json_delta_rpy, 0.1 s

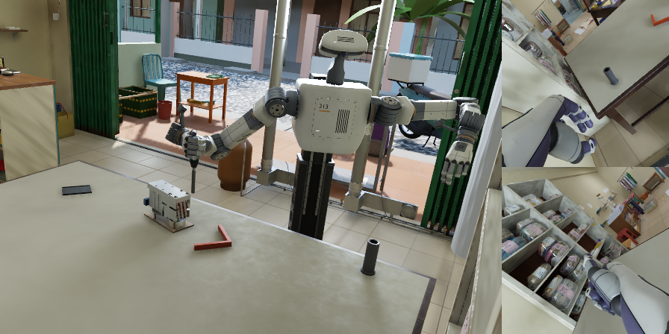R 415 -458 349, 39 92 1, 92 -39 5, 0, tips 54 100 78, 22 40 73, 5 36 70, -11 38 74, -29 48 78. L 402 369 284, 0 0 -100, -82 57 0, 16, tips 15 -31 124, 23 -62 125, 6 -62 125, -10 -40 66, -21 -39 60. Base. Camera 1807 -383 778, -94 4 -34, 1 100 9

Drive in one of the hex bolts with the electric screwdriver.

{"right": {"position": {"x": -2.8, "y": -10.1, "z": -1.9}}}
